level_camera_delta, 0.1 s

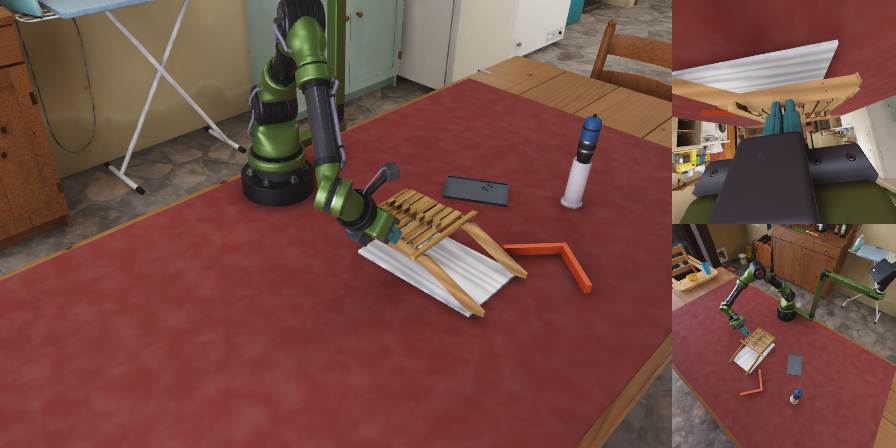R 108 676 920, 50 71 50, -72 2 69, 6. Camera 771, 0 58 82, 100 -1 0

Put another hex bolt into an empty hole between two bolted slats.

R499501502500500500494
